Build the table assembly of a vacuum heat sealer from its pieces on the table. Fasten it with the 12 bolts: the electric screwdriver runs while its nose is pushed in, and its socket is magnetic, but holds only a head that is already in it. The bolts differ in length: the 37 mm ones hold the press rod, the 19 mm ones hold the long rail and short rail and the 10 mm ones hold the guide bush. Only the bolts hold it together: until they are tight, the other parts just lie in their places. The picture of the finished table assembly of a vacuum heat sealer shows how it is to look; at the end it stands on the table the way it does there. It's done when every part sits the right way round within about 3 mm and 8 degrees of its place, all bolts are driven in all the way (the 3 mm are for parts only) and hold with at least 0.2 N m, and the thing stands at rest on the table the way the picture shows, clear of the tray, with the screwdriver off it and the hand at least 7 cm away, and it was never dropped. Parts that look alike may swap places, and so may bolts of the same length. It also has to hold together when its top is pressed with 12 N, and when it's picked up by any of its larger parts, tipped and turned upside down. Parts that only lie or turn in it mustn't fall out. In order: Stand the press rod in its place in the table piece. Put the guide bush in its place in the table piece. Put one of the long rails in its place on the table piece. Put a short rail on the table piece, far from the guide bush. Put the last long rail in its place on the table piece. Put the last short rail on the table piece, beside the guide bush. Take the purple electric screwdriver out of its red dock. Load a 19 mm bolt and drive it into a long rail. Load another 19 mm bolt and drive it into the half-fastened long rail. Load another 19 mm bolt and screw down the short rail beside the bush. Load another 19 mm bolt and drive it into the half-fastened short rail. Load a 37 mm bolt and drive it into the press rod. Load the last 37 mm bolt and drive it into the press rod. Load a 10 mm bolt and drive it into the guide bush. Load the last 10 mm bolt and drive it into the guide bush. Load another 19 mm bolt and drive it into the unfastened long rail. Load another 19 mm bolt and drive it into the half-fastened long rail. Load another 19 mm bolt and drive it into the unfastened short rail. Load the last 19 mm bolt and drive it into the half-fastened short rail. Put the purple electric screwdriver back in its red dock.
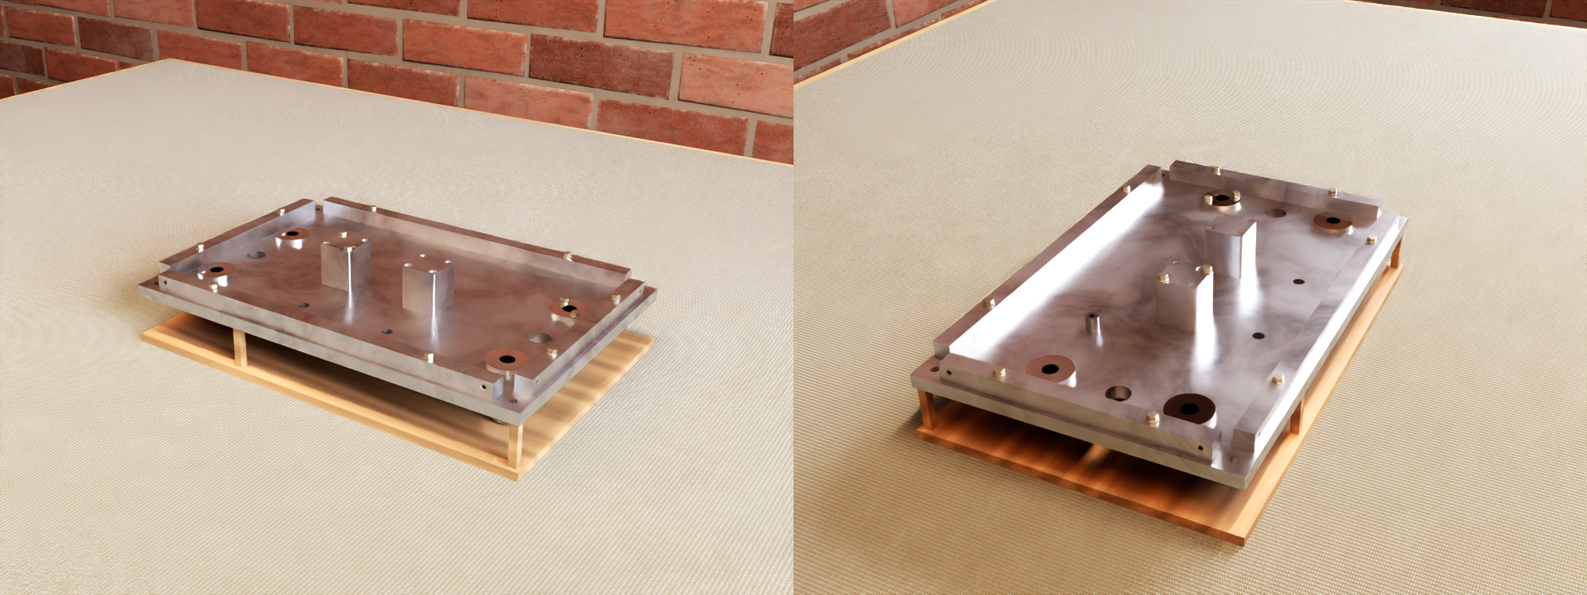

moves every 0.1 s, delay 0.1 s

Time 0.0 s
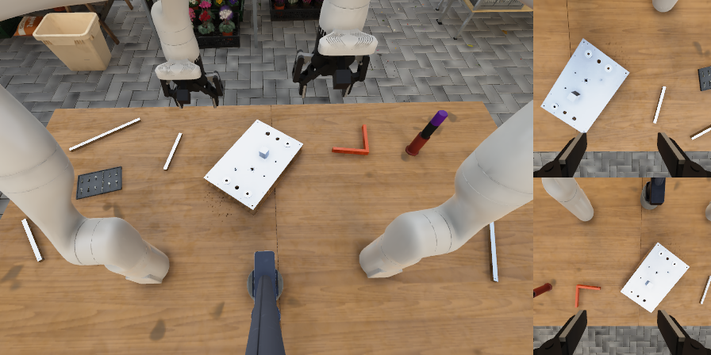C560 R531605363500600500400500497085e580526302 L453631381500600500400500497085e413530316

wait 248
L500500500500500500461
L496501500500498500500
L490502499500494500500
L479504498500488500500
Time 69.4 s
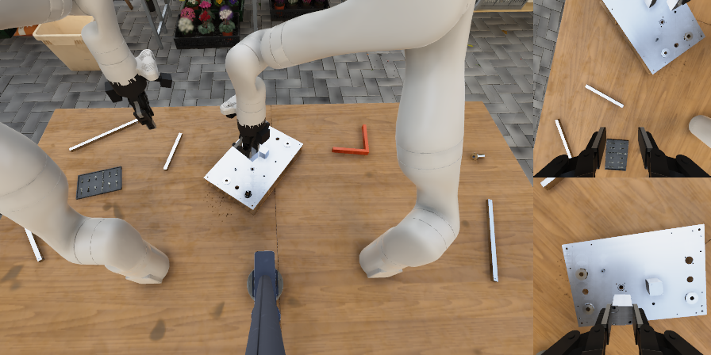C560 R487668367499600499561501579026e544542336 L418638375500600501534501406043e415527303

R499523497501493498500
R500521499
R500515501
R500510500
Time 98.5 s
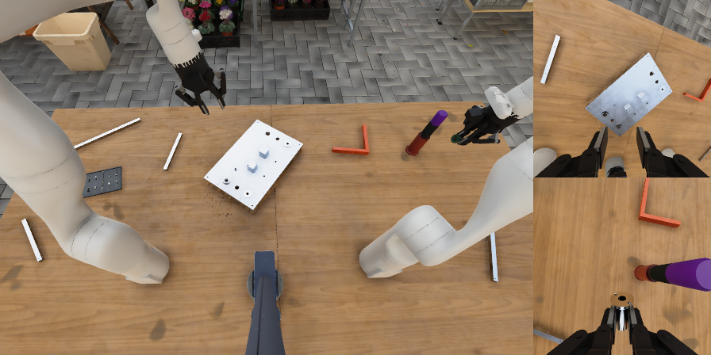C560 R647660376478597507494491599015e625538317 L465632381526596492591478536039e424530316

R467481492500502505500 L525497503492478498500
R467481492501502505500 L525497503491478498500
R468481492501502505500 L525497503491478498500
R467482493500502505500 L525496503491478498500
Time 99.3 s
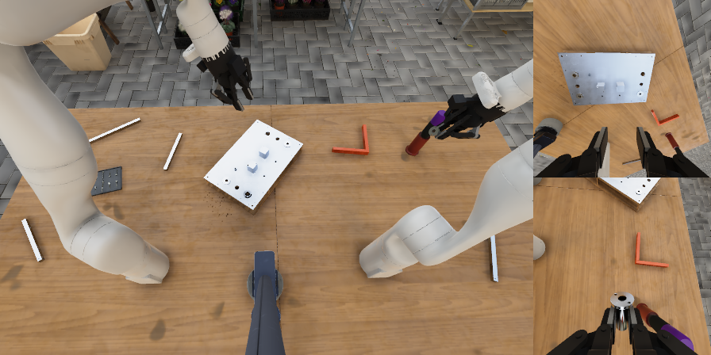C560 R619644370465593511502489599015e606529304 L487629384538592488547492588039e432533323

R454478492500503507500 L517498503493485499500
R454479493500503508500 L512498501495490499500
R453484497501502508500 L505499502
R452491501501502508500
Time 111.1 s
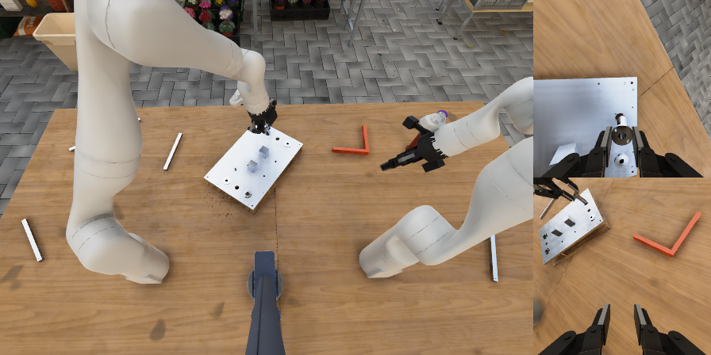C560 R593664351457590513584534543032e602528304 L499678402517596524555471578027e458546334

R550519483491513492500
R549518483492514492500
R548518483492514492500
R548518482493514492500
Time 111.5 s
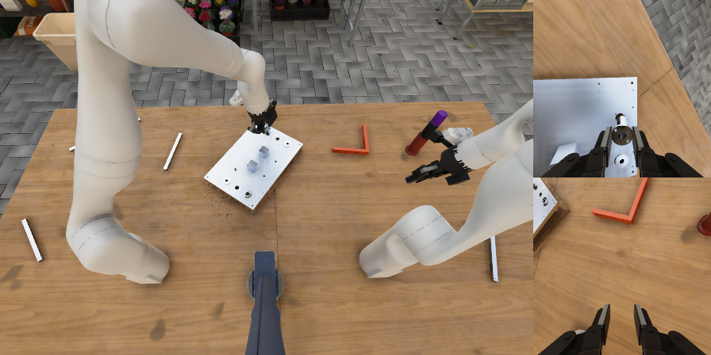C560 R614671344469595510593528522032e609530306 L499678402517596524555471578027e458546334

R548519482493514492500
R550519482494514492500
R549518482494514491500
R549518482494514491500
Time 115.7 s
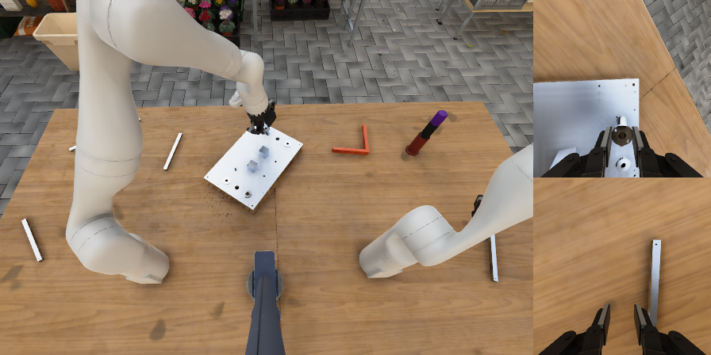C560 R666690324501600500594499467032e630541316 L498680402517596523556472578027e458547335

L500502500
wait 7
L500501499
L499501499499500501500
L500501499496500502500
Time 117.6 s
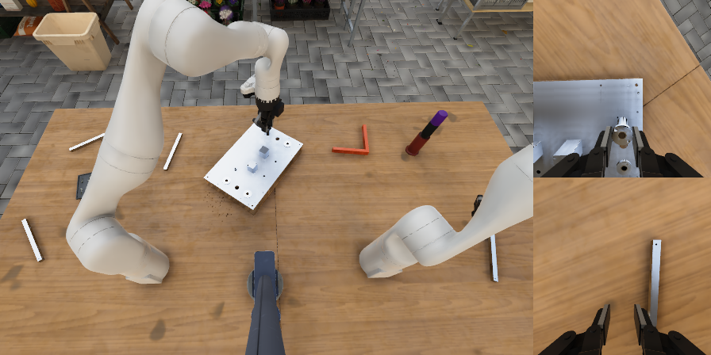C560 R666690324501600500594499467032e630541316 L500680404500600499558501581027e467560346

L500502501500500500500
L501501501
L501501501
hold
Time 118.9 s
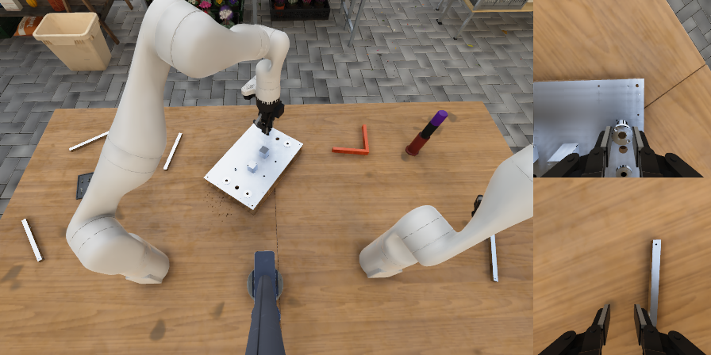C560 R666690324501600500594499467032e630541316 L500684404500600499558501581027e468562347

L500511500
L500509500
L500506500
L500505500
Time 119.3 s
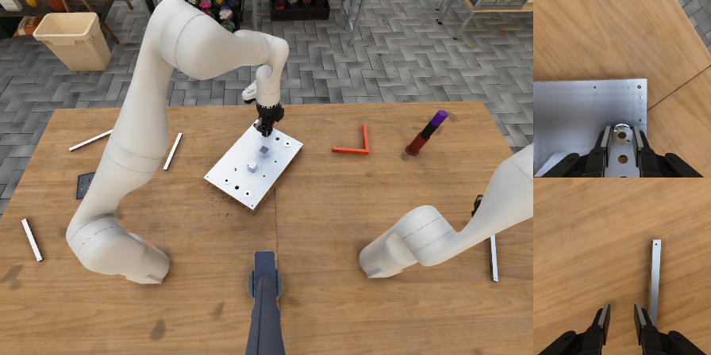C560 R666690324501600500594499467032e630541316 L500687404500600499558501581027e469563348

hold
L501502500
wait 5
L501502500500500500515
L501502500500500500509
hold
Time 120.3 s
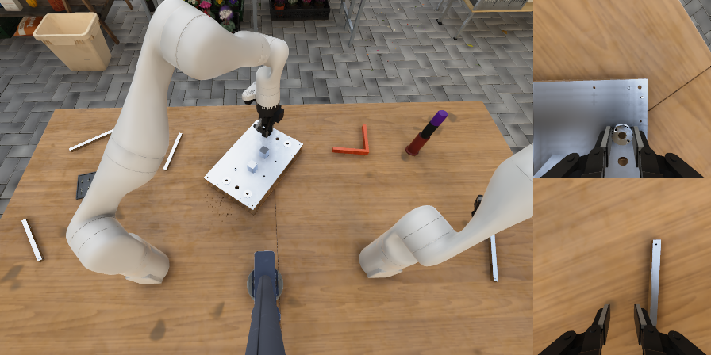C560 R666690324501600500594499467032e630541316 L500688405500600500558500581030e469563348

hold
hold
hold
hold
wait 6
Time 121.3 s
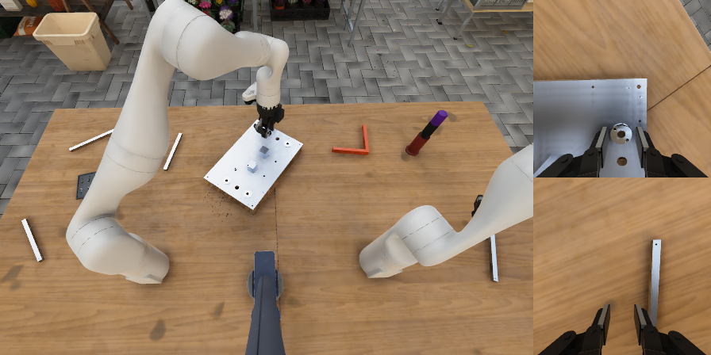C560 R666690324501600500594499467032e630541316 L500688405500600500558500581036e469563348

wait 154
R501500497
R503501492
R506502484
R508503478
R510503472
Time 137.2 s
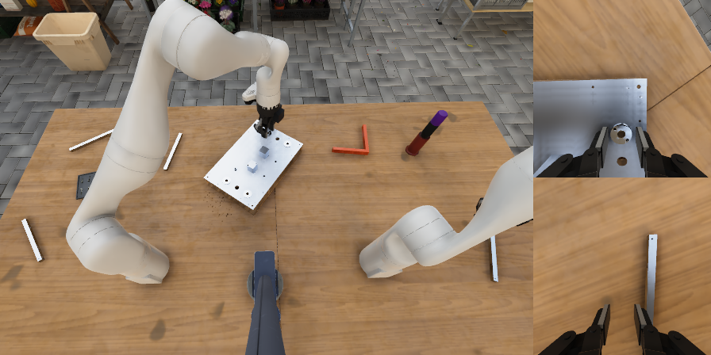C560 R668691320501600500594499467032e632541312 L500688405500600500558500581036e469563348

R510504469
R509506471
R508508478
R505510487
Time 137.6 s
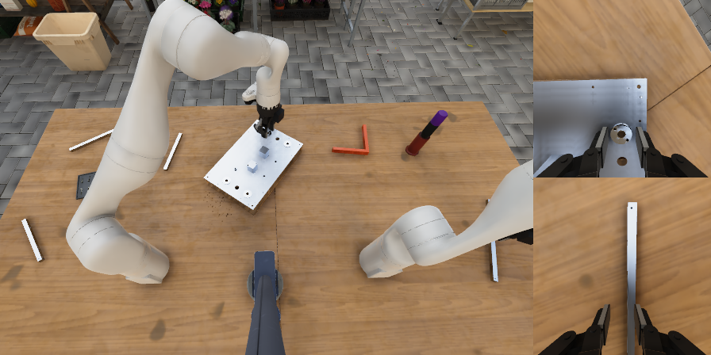C560 R672693308501600500594500467032e637543305 L500688405500600500558500581036e469563348

R503512493
R501511498
R500508499
hold
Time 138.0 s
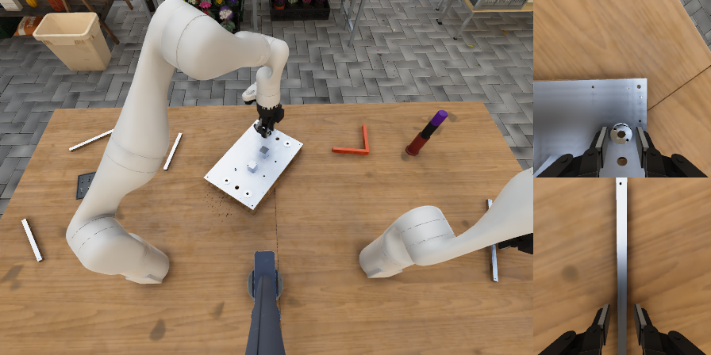C560 R673698305500600500594500467032e641546304 L500688405500600500558500581036e469563348

R500501500
hold
R500500500500499500468
hold
hold
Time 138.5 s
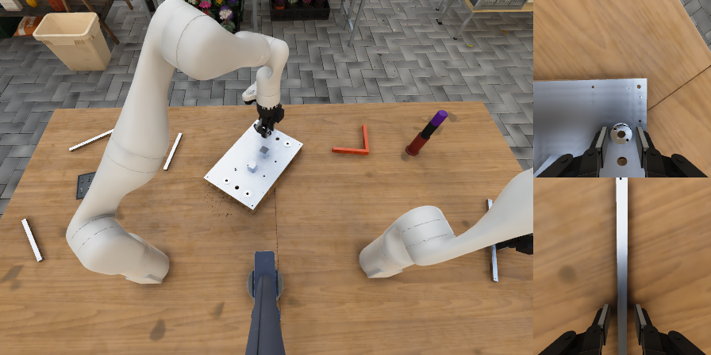C560 R673698305501600500595499467032e642546304 L500688405500600500558500581036e469563348

hold
hold
hold
hold
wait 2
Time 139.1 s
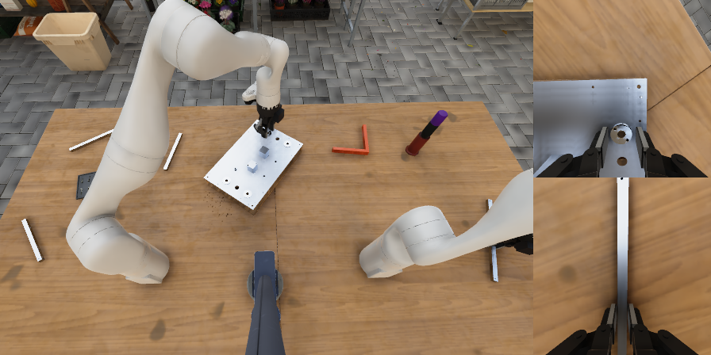C560 R673698305501600500595499467011e642546304 L500688405500600500558500581036e469563348

hold
hold
hold
hold
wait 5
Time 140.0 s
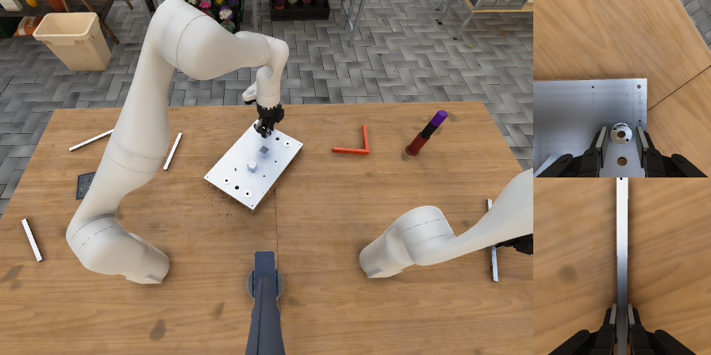C560 R673698305501600500595500467011e642546304 L500688405500600500558500581036e469563348

hold
hold
hold
hold
hold
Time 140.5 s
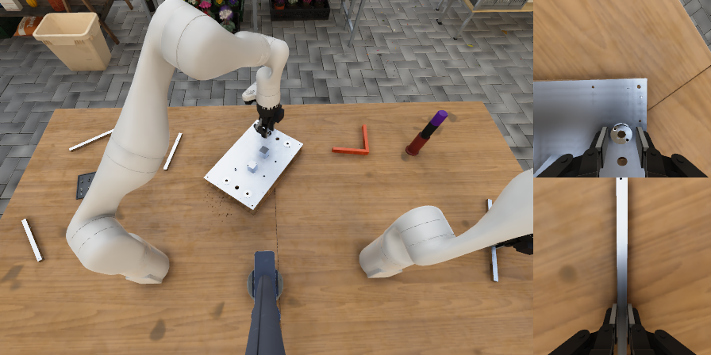C560 R673698305501600500595500467011e642546304 L500688405500600500558500581036e469563348

R500499500 L499500499
R500495499 L499495499
R499488500 L499487500
R497479502500500501500 L500474501500501499500
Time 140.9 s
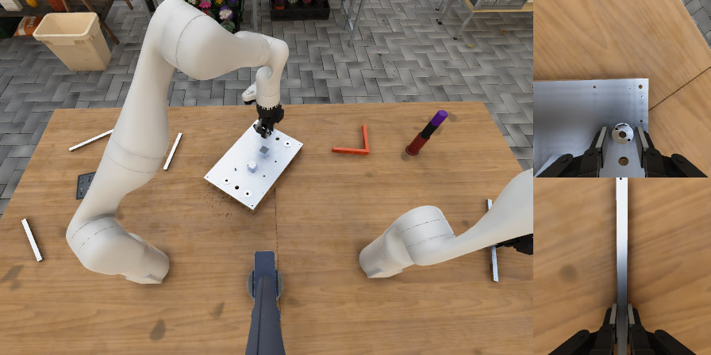C560 R673697305500600500595500467011e640544304 L500687404499600499558501581036e469562347

R491475504 L499465500500504497500
R482475508500499503500 L496459497501508493500
R473479512500498504500 L493459493501512489494
R470485514500498504500 L492464490502514487500
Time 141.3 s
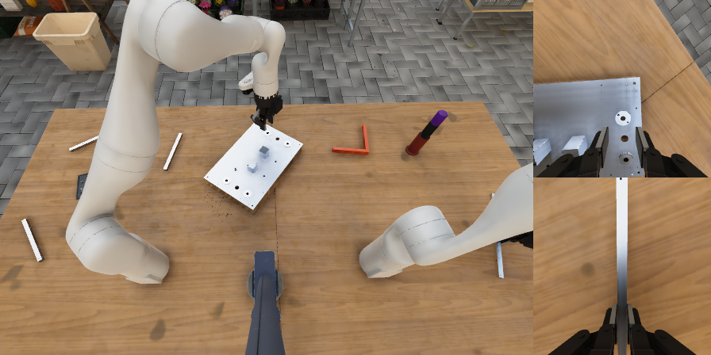C560 R667687308497600500595502468011e629538304 L499672403506600500565496576036e458552343

R470489514500498504500 L492470489503515487500
R469491513500498504500 L492473489503515487500
R470491512500499504500 L492473490504515487500
R472492511500499504500 L492476491504514487500
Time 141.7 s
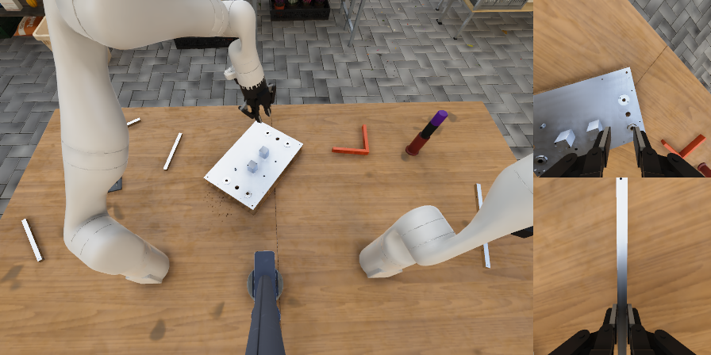C560 R654682313492600499595507471011e620534306 L495659399525597501577479560030e441542337

R474493511500498504500 L493477491505514487500
R475493511500498504500 L492478492505513488500
R476493510500499504500 L493478491506512488500
R475492510501499503500 L493478491506512488500e465492491
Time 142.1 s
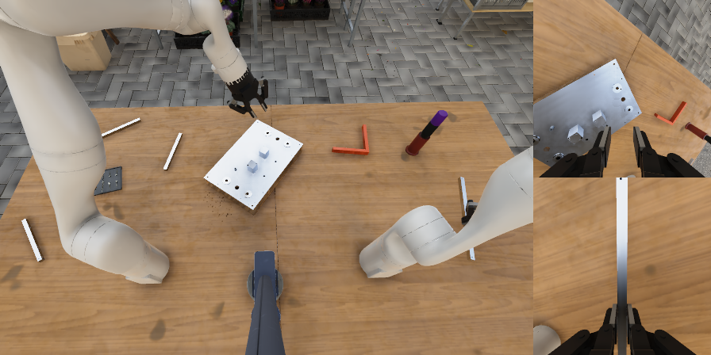C560 R643679318487599499595512473011e614532306 L492650395542591502582461541030e427536332

R475493511501498503500 L493478491506512488500e462494493
R474492512501498504500 L493479491507512488500
R472492512500498504500 L493480491507511488500e466497492
R472491512500498504500 L493480491507510488500
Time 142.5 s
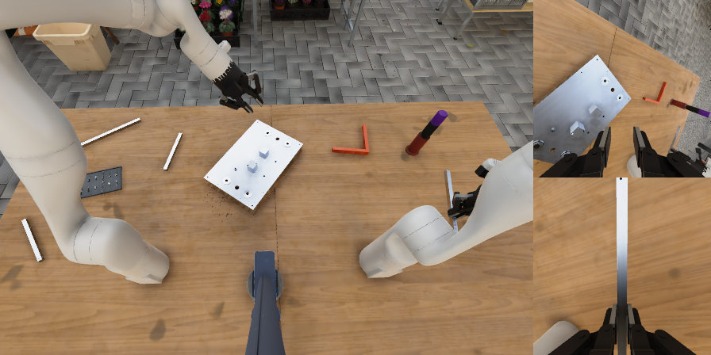C560 R632676322482598499595517475011e608530306 L489641391557582502580444522030e412534328

R468491513500498504500 L494480492507510489500
R461488515501498506500 L496483493507509490500
R455486518501498506500 L496487495505506492500
R453486520501497507500 L497492497502503495500
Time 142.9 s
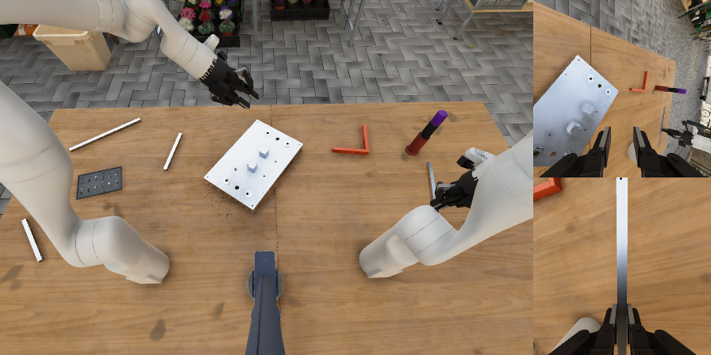C560 R617672328476597499595523478011e600528304 L487633387568573503573432505030e405533324

R451486521501497507500 L498496499
R452487522501497507500 L500499500500501499500
R452487522502497507500
R450487521502497508500
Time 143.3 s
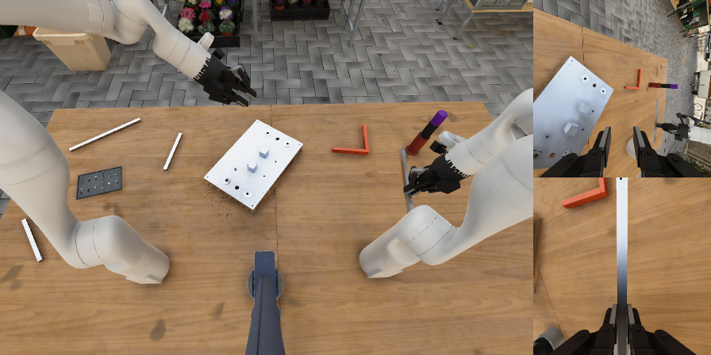C560 R597666337468595498593532482011e593527302 L486631387571571502571429502030e404533324

R449485522502498508500
R449485522501498508500
R451485523502498507500
R451485523502497507500
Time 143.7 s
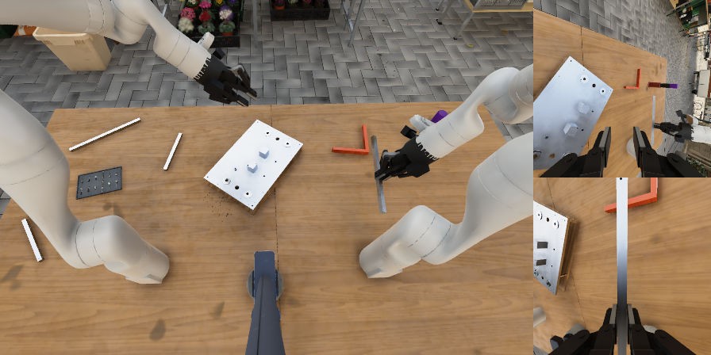C560 R576660346458591498590541486011e590526302 L486631387571571502571429502030e404533324

R450485524502497508500
R450485523502497508500
R450485523502498508500
R450485523502498507500
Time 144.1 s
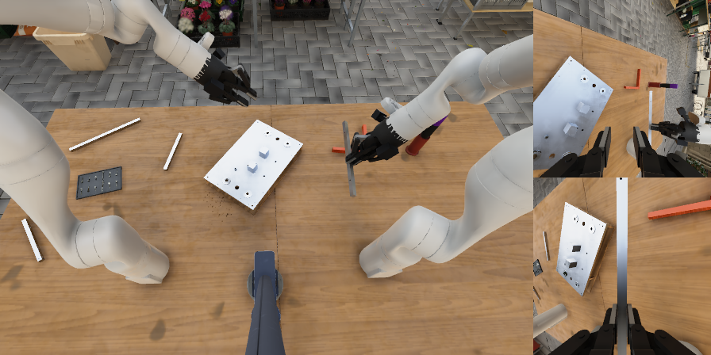C560 R554654355450587497586549491011e589527305 L486631387571571502571429502030e404533324

R450484522502498507500
R449484522503498508500
R449485522503498508500
R450486522502498507500
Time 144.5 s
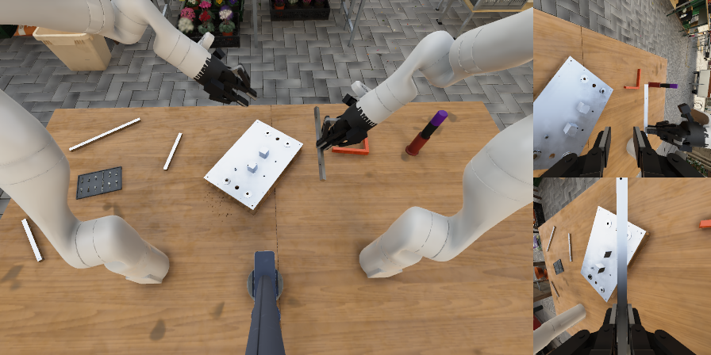C560 R533648363442581497581558495011e589528311 L486631387571571502571429502030e404533324

R451485522502498507500
R451485523503498508500
R452485523503498507500
R456487522502499506500
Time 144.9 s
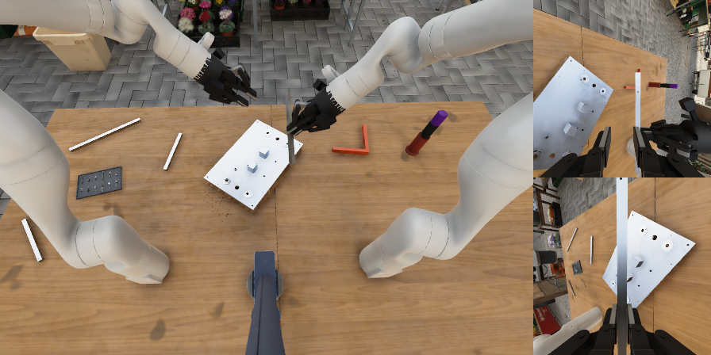C560 R512642372435576497576565499011e588530322 L486631387571571502571429502030e404533324

R462489518502499506500
R473493513
R484495509501500503500
hold
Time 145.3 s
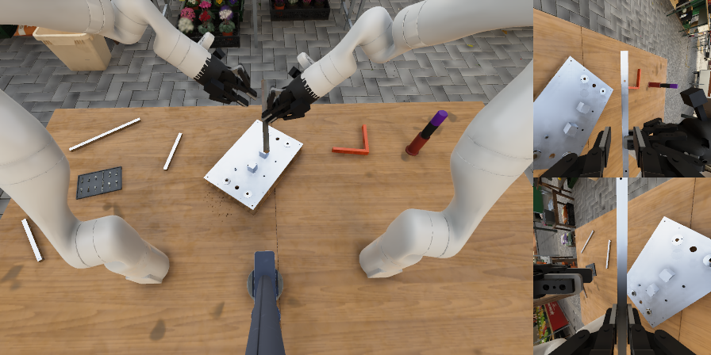C560 R498638378430572497571570502011e587532328 L486631387571571502571429502030e404533324

hold
R500500501
hold
hold
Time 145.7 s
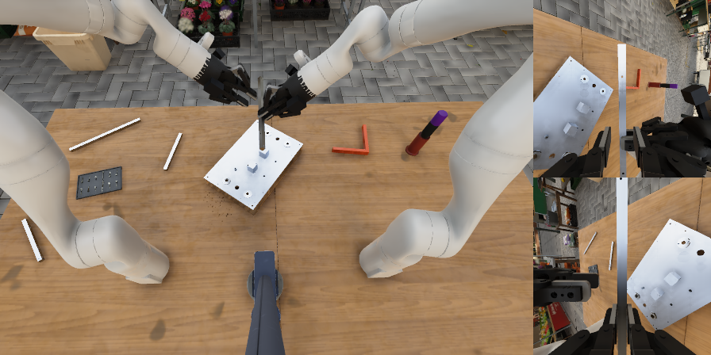C560 R497638379429571497571571502011e587532329 L486631387571571502571429502030e404533324

hold
L500501500
L503503500
L506505500
L510509500
L512512500
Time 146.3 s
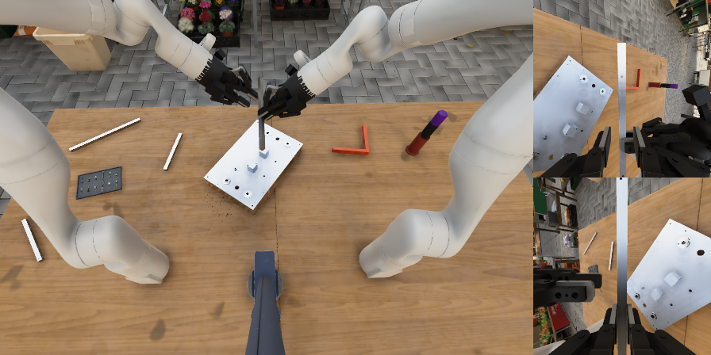C560 R497638379429571498571571502011e587532329 L488633387571571502571429502030e404534326

L513513499
L511510500
L506507500
L502502500
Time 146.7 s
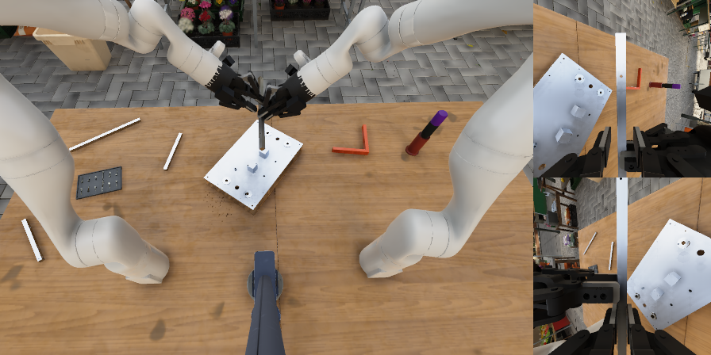C560 R497638379429571498571571502011e587532329 L493638387571571502571429502030e405535330

L501500500
L501500500500500501470
hold
hold
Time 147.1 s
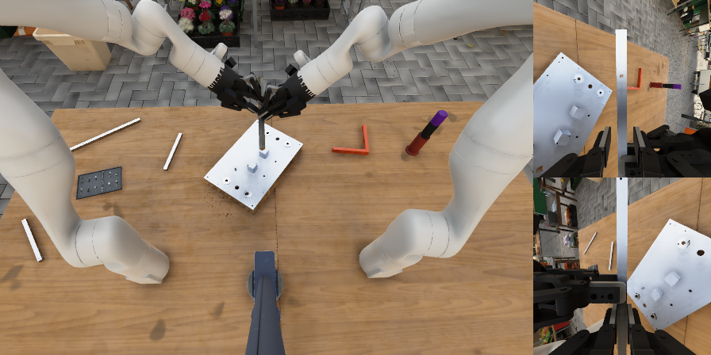C560 R497638379429571498571571502011e587532329 L493638387570571502571430502018e406535330

hold
hold
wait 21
R500500500500500500521
hold
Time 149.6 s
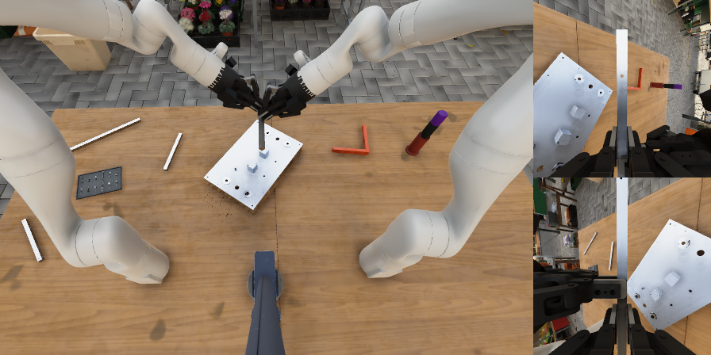C560 R497638379429571498571571502011e587532329 L493638387570571502571430502011e406535330

hold
hold
hold
hold
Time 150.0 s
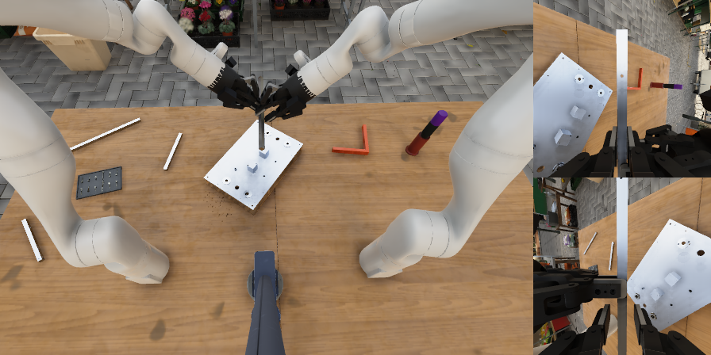C560 R497638379429571498571571502032e587532329 L493638387570571502571430502011e406535330

hold
R501499500
R503497500
R508492501
R514487501
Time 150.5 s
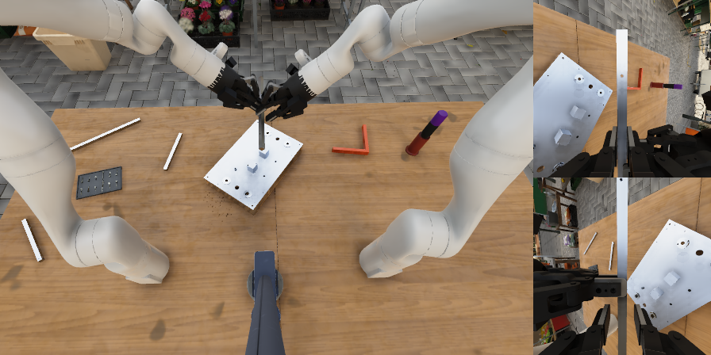C560 R499636379429571498571571502032e587532327 L493638387570571502571430502011e406535330

R523483501500500498500 L499499500
R531483501500500496500 L499499499
R538489501500500492500 L499501497502501503500
R544496501500499489500 L500506493503504506500
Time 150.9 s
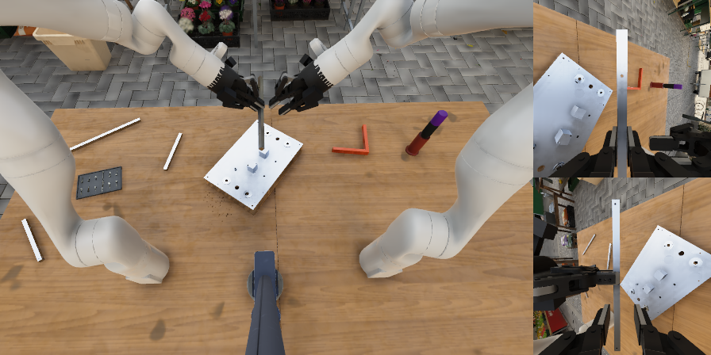C560 R511630379434575498575566502032e588529318 L493638387569572502572431501011e406535329

R548501501500499486500 L505514488505507511500
R550505501500500483500 L509522485507509516500
R547507500500500483500 L514526482508512519500
R543508499500500484500 L515528483508512519500
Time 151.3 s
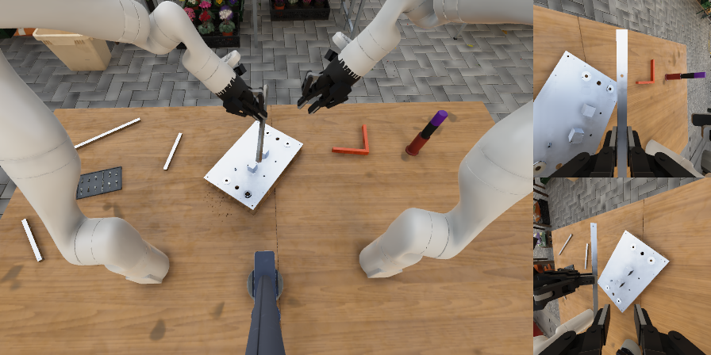C560 R531631379451587499587549502032e587527311 L496646381554584501584447485011e415534328

R540509499500499485500 L516530482507513519500
R539508499500499485500 L517530482506513519500
R541508499500500484500 L517531481505514519500
R543507500500500484500 L516533480504514520500
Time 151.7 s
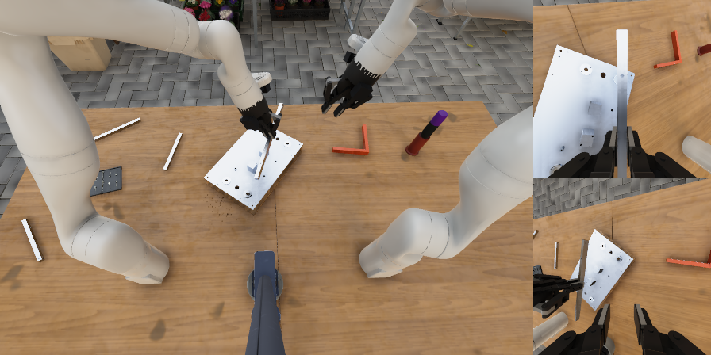C560 R548634379470595499595530503032e586527309 L503659374530595500589472465011e432537331

R546507501501500483500 L516535480503515520500
R547508501501500483500 L516536481503514519500
R541507501500500484500 L512536485502512515500
R533506500500499487500 L508533489501508511500
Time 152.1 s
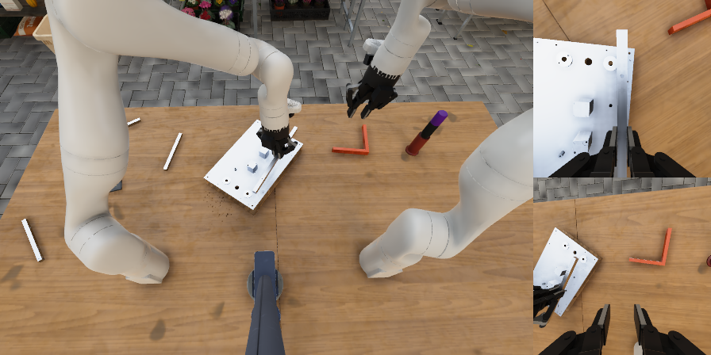C560 R566637379491600500600509502032e585527308 L509674366504600499585496447011e454545334

R522504500500499491500 L503528494500504506500
R512503500500500495500 L501522496
R504501500 L500515499
L500510499
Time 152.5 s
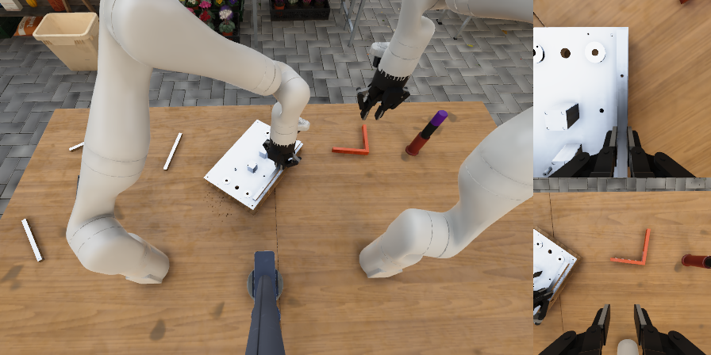C560 R573638379500600500600500503032e585527308 L510684364499600499583500444011e461550337

R500500500
L500501500
hold
hold
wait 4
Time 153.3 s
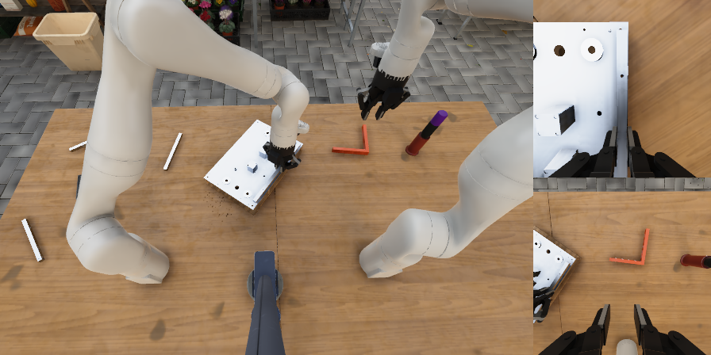C560 R573638379500600500600500503032e585527308 L510685364499600499583500444011e462550337

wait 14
L500500500
L500501500
L499503500
L499504500
L499504500
L500504500
